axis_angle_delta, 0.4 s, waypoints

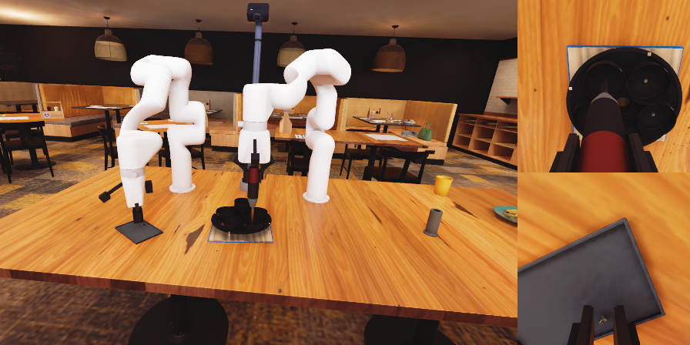R 447 -348 48, 0 0 -100, -86 -52 0, 15. L 434 56 221, -4 1 -100, 12 -99 -1, 37. Camera 1243 126 488, -95 -6 -30, -8 100 4

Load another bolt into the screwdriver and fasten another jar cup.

right position: 0.0 0.0 -0.8; rotation: 0.02 -0.78 -0.62 0.1
left position: -0.1 0.1 -0.4; rotation: 0.44 0.33 -0.83 0.6; gripper: 0.0
